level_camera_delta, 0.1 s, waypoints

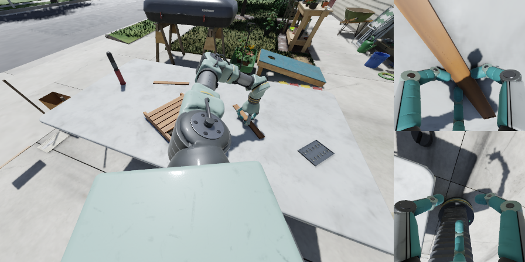R 630 457 -136, 0 100 0, -51 0 -86, 66, tips 0 -41 143, 36 21 143, -35 21 143. L 298 588 564, 0 100 0, 94 0 34, 37, tips 0 31 133, 20 -14 131, -20 -14 131. Base. Head 85 50. Camera 1348, 0 77 63, 100 0 0

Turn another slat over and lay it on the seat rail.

R500500500500500500499t500500499i500499499m500500500 L499486500500500500485t500492498i497505498m503504498 B500500500 E498500
